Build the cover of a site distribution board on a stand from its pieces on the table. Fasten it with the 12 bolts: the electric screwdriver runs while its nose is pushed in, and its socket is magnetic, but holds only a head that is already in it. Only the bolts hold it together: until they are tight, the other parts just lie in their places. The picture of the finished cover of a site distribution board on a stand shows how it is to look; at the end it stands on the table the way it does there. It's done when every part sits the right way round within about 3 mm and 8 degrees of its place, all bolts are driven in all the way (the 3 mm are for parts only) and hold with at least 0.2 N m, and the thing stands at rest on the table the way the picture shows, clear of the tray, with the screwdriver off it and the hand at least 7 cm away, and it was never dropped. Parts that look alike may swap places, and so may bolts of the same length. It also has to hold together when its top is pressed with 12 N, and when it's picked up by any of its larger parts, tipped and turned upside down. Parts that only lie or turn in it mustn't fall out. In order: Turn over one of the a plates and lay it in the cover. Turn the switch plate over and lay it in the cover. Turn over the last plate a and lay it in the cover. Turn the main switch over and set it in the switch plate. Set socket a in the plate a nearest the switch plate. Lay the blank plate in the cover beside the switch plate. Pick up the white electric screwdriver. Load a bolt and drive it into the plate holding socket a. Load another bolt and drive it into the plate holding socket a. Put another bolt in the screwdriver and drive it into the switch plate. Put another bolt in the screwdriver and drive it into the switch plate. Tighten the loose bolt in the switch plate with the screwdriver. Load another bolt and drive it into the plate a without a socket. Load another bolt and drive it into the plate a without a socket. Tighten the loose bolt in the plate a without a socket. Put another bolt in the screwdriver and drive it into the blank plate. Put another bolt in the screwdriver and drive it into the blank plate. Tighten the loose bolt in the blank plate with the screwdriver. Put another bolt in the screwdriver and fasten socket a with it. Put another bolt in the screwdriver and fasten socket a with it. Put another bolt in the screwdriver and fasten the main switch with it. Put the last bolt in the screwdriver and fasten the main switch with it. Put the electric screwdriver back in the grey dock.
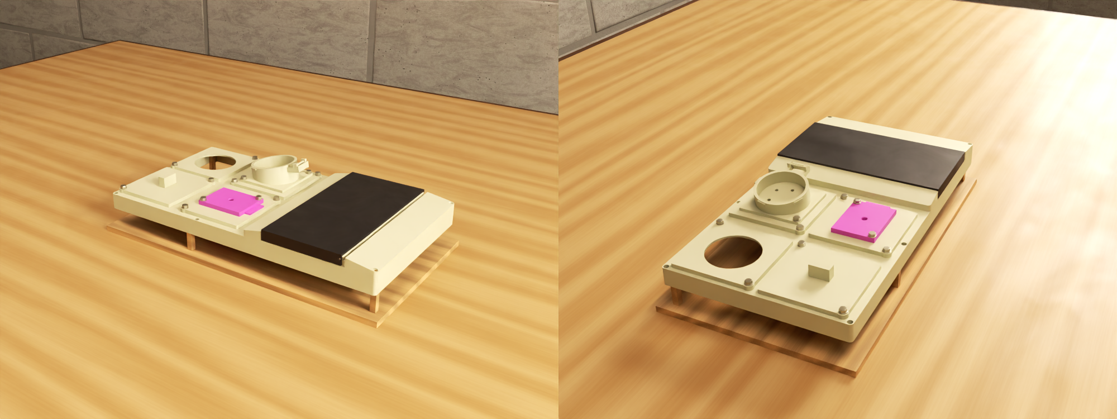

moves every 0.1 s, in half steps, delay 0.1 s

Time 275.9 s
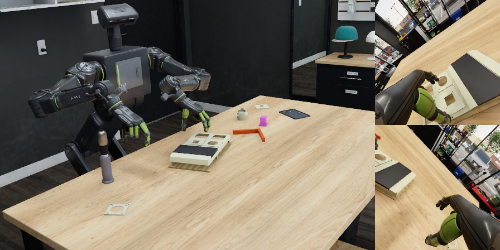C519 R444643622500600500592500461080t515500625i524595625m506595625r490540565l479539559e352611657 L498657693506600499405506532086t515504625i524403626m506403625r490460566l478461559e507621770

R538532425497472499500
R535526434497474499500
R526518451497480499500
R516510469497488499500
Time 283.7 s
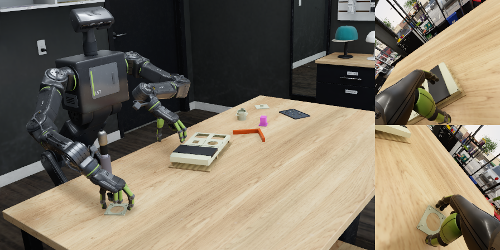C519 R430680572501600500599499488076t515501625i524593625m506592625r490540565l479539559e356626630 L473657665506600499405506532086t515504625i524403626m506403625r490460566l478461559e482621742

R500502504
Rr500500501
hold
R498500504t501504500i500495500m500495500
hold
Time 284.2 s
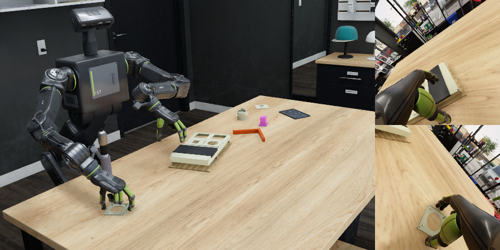C519 R430680573501600499599499488077t515500624i524593625m506593625r490540566l479539559e356627630 L473657665506600499405506532086t515504625i524403626m506403625r490460566l478461559e482621742

Rt500505500i500495500m500495500
Rt500505500i500495500m500495500
Rt500505500i500495500m500495500
Rt500505500i500495500m500495500
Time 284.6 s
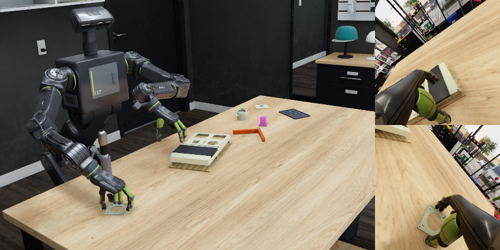C519 R429680573501600499599499488068t515503624i524586625m506587625r490540566l479539559e356627630 L473657665506600499406506532086t515504625i524403626m506403625r490460566l478461559e482621742

Rt500506500i500495500m500495500
Rt500501500i500501500m500495500
Rt500503500i500499500m500499500
Rt501508501i500497500m500499500r500500499l500500499
R498498504t501510501m500498500r500500497l500500498
Rt501510500i500496500m500497500l500500497
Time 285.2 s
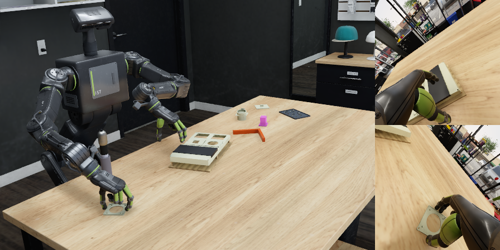C519 R430680573501600499599499488063t515505624i524583625m506583625r490540566l479539559e356627630 L473657665506600499405506532086t515504625i524403626m506403625r490460566l478461559e482621742

R499496503t500508500r500500497
Rr500500497l500501498
R500498504t500508500i499495500m500495500l500501498
R500498504t501508499i499495499m500495499r500501497l500501498
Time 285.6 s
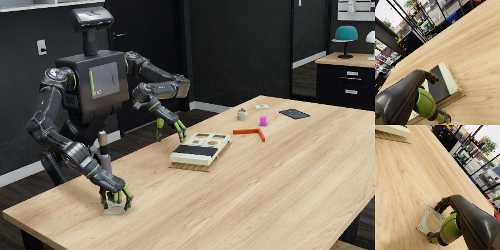C519 R429680573501600499599499488055t515511625i524580625m506581625r490540562l479540556e356626630 L473657665506600499406506532086t515504625i524403626m506403625r490460566l478461559e482621742

R498498504t501509499m500495499l500501498
R498496504i500496499r500501497l500501498
R498492504i500496500m500494499l500501498
R499490503r500501498l500501498
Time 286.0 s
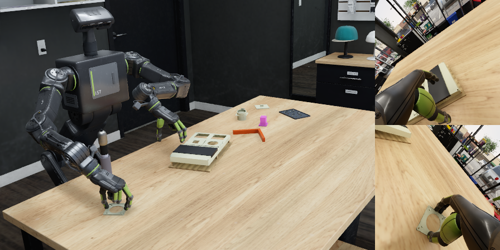C519 R429680573501600500599499488053t515512624i523578625m506581625r490541558l478541553e356626630 L473657665506600499406506532086t515504625i524403626m506403625r490460566l478461559e482621742

R499488503r500501498
hold
Rr500501499l500500499
hold
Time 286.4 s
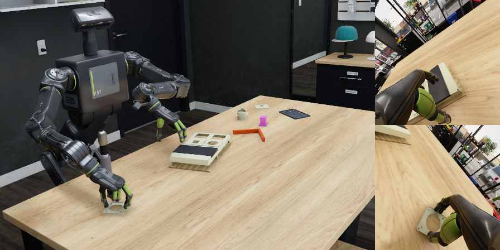C519 R429678573501600499599499488053t515512624i523578625m507581625r490543556l478542551e355626630 L473657665506600499405506532086t515504625i524403626m506403625r490460566l478461559e482621742

hold
hold
hold
R499496503
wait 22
R501496502 L501496506499498503500
R501492502 L505494511498494508500e506494506
R501486502 L512492523497486518500t500502500i500498500m500498500e518484517
R499480503 L519484538494478529500e531476531
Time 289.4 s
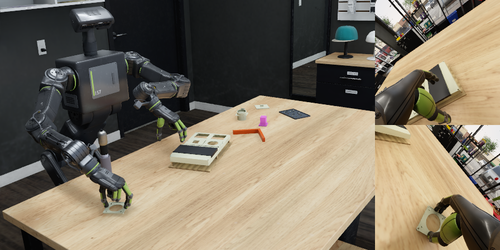C519 R430678573501600500599499488053t515512624i523578625m507581625r490543556l478542551e356625630 L473656666502600498404502529086t515504625i524403626m506403625r490460566l478461559e484619744

R499470506 L523482549495472541500e538472547
R500458507 L528482558494466548500e542468561
R504448514500502500500 L530482561494462551500e543468570
R506444525e480482494 L532484563495462553500
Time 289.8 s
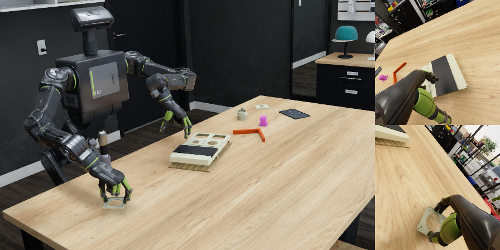C519 R430672573501600499599499488053t515512624i523578625m507581625r490543556l478542551e354623629 L477653675476597492403477510090t515506625i524401626m506401625r490460566l478461559e491615753

R508442535500502500500 L533480564493462554500
R516444544500504500500 L532478567492462552500
R519450554 L530482568493462554500
R518448557500504500500 L526482566493462554500e510518581
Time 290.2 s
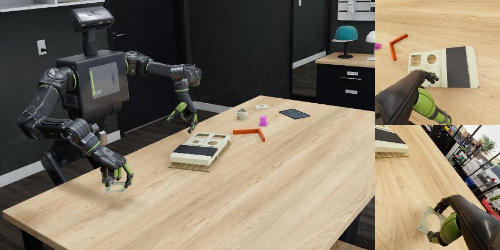C519 R432659581500600499599499485053t515512624i523578625m507581625r490543556l478542551e348619628 L483648690443577473424437484090t515506625i524401626m506401625r490460566l478461559e498617775

R518450559 L525484564493462554500
R519452558500504500500 L523486564494462551500
R521454557 L523490564494464551500
R522456559502504499500 L524488563494464551500
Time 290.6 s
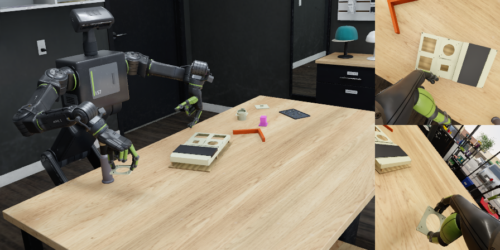C519 R436650592501600499599499483053t515512624i523578625m507581625r490543556l478542551e346618627 L488645701429552452456415471090t515506625i524401626m506401625r490460566l478461559e498621789

R523460561503504501500 L519490554493468546500
R524462563501504502500 L506494541495474538500
R524466563 L493496519496480528500
R526468566500502500500e520488497 L483498499498488515500
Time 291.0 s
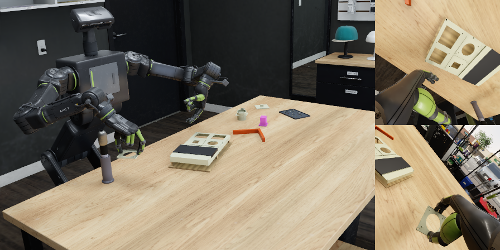C519 R442641607500600499598500479052t515512624i523578625m507581625r490543556l478542551e348616627 L492642712431523432498405470090t515506625i524401626m506401625r490460566l478461559e495625807

R525472564500504500500 L481500488500496507500
R523476561500504500500 L485502488
R523480564501504502500 L490500492
R522480566501504502500
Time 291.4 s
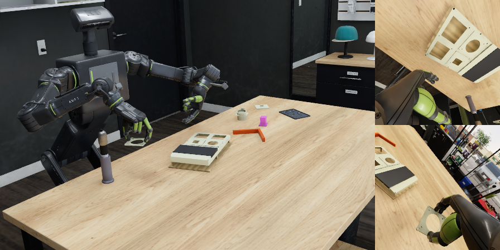C519 R447635620500600499597500477052t515512624i523578625m507581625r490543556l478542551e354614626 L488642710432519429504405470090t515506625i524401626m506401625r490460566l478461559e494626806

R522480566503506498500 L498498501
R522484562510506496500
R519488554517508494500
R518492548526510489500
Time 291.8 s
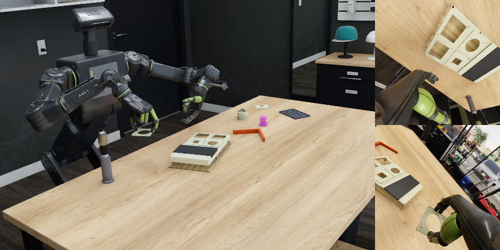C519 R452632633501600503596500473052t515512624i523578625m507581625r490543556l478542551e359614627 L488642710432519429504405470090t515506625i524401626m506401625r490460566l478461559e494626806

R515496543531510486500
R515498543534510486500
R513498541536512485500
R513498544536512485500e489522505
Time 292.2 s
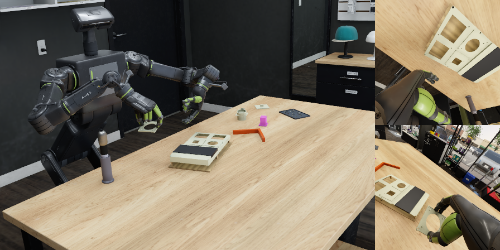C519 R457631645512595527593498464052t515512624i523578625m507581625r490543556l478542551e359619628 L488642710432519429504405470090t515506625i524401626m506401625r490460566l478461559e494626806

R510498543536512485500
R510502543536512485500
R510504543534510484500
R510502543534510484500
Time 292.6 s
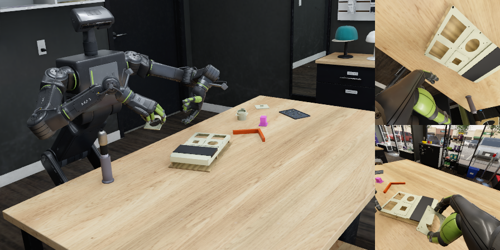C519 R460631655526583549589498455052t515512624i523578625m507581625r490543556l478542551e356625630 L488642710432519429504405470090t515506625i524401626m506401625r490460566l478461559e494626806

R512502542536512485500
R513506541536512485500
R515510543536512485500
R515514543536512485500
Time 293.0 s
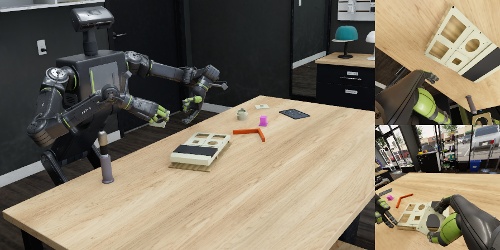C519 R464632665539564566585502448052t515512624i523578625m507581625r490543556l478542551e355634633 L488642710432519429504405470090t515506625i524401626m506401625r490460566l478461559e494626806

R516518544534512484500
R517524546534512484500
R515526547536512485500
R514526545536512485500
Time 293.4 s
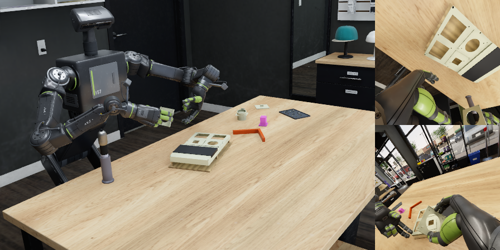C519 R468636675552539576581507441052t515512624i523578625m507581625r490543556l478542551e353647641 L488642710432519429504405470090t515506625i524401626m506401625r490460566l478461559e494626806

R514526545536512485500
R514528545536512485500
R512528547534512484500
R512526547534512484500
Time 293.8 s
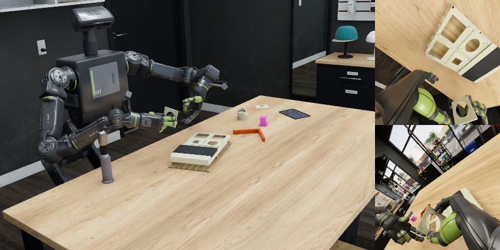C519 R472641685562512578576515437052t515512624i523578625m507581625r490543556l478542551e353662656 L488642710432519429504405470090t515506625i524401626m506401625r490460566l478461559e494626805

R513522544534510486500
R512520539530510488500
R508516533523508491500
R504510521515506493500
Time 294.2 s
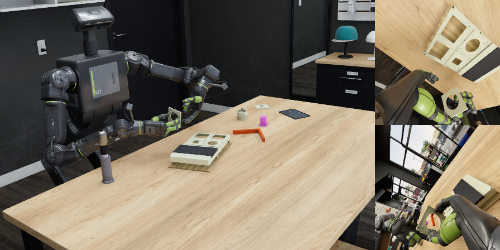C519 R475645694567488573573523436050t515513624i523575625m506581626r490543556l478542551e353672674 L488642710432519429504405470090t515506625i524401626m506401625r490460566l478461559e494626805

R500504512509504495500
hold
R497498499500500500500
hold
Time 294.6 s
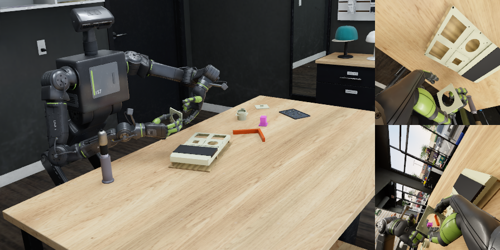C519 R476646696569482571573524436050t515513624i523575625m506581626r490543556l478542551e353674677 L488642710432519429504405470090t515506625i524401626m506401625r490460566l478461559e494626805

hold
hold
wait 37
L493500497
L489502493498500501500
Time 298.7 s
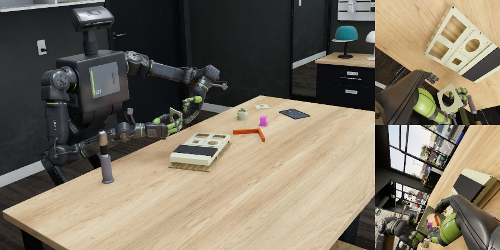C519 R476646696569482571573524436050t515513624i523575625m506581626r490543556l478542551e353674677 L488642710432519429504405470090t515506625i524401626m506401625r490460566l478461559e494626805

L483506487
L478508483497498502500
L471510480
L470508478499500503500
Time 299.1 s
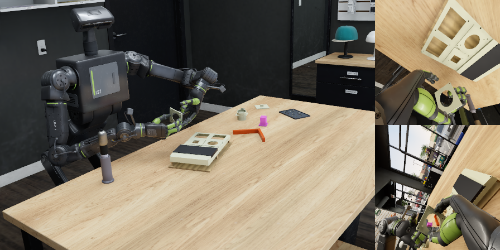C519 R476646696569482571573524436050t515513624i523575625m506581626r490543556l478542551e353674677 L484644706432517428506404472090t515506625i524401626m506401625r490460566l478461559e494628804

L477506481499500503500
L484504486
L487502490
L489500490
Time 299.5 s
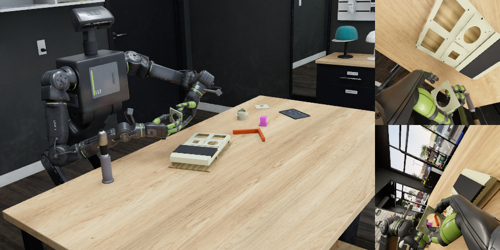C519 R476646696569482571573524436050t515513624i523575625m506581626r490543556l478542551e353674677 L480646703432516428507404472090t515506625i524401626m506401625r490460566l478461559e493630802

L490498492
L493496493
L494498494
L495498496
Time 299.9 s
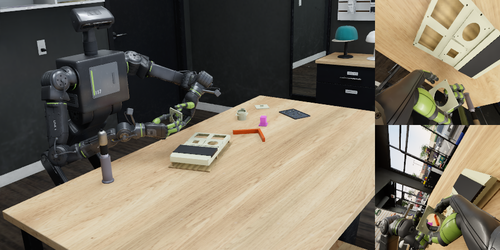C519 R476646696569482571573524436050t515513624i523575625m506581626r490543556l478542551e353674677 L479646701432516428507404472090t515506625i524401626m506401625r490460566l478461559e494630801

hold
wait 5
Lt500496500i500505500m500505500
hold
Li500504500m500505500
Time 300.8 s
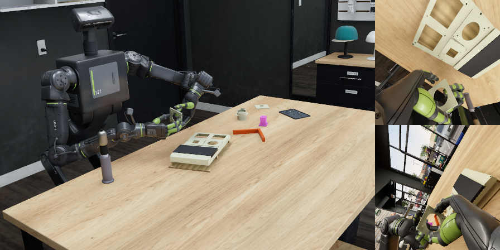C519 R476646696569482571573524436050t515513624i523575625m506581626r490543556l478542551e353674677 L479646701432516428507404472088t515505625i524402626m506402625r490460566l478461559e494630800

Lt500497500i500504500m500505500
Lt500496500i500504500m500505500
Li500504500m500505500
Lt500497500i500504500m500505500
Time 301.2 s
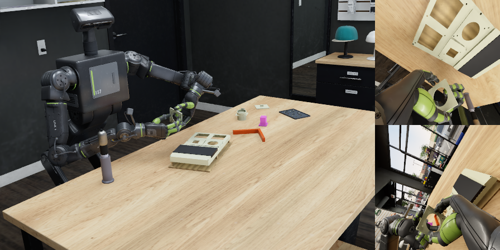C519 R476646696569482571573524436050t515513624i523575625m506581626r490543556l478542551e353674677 L479646701432516428507404472075t515500625i523409626m506410625r490460566l478461559e494630800

Lt500502500i500504500m500505500
Li500504500m500505500
Li500504500m500499500
Li500504500m500499500
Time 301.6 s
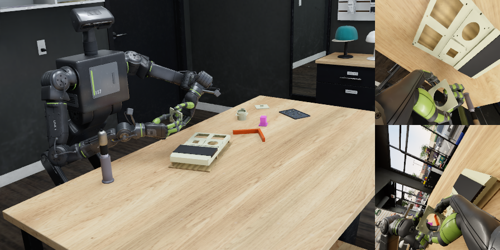C519 R476646696569482571573524436050t516513624i523575625m506581626r490543556l478542551e353674677 L479646701432516428507404472073t515502625i523414626m506414626r490460566l478461559e494630800

Li500499500m500501500
Lt500495501i500501500m500504500r500500499
Lt500494501i500502500r500500497l501500497
hold
Lt500496500m500503499r500500497
Lr500500497l500500498
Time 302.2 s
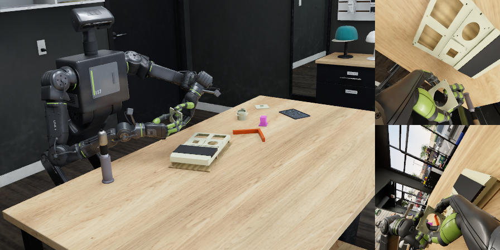C519 R476646696569482571573524436050t516513624i523575625m507581626r490543556l478542551e353674677 L479646701432516428507404472071t515500625i524414626m506414626r490460563l479461556e494630800

Rt500507500i500501500m500495499l500500501
R497498499t500498501i500509501m500503500r500498502l501498502 Lr500499498l500499498
R496498498t499488501i500518501m500512500r500498507l500499504
Rt499483500i500519500m500516500r500498508l500498505 Lr499499499
R495498496i500514499l500499504 Li500503500m500504500r499499499
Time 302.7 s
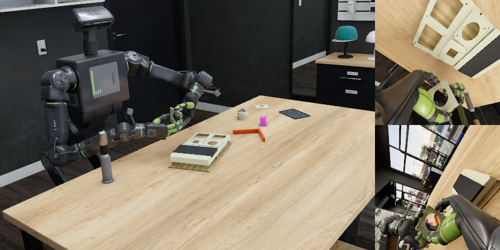C519 R476646696569482571573524436074t515503625i523591626m507592626r490540562l478540555e353674677 L479646701432516428507404473071t515500625i524414626m506415625r490459560l479460554e494630800

R491498494r500500504l500500502
R484500486l501500502 Lt500495500
R475504478 Lm500503500
R469504472l501499503
